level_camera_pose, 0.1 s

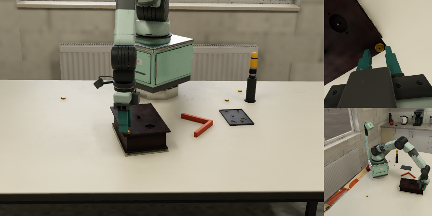R -106 607 1344, 0 100 -1, -15 -1 -99, 32. Camera 710, 1 38 93, 100 -2 0
R474652586500600499485499401032

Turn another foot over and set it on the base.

R465652593500600499474499403032
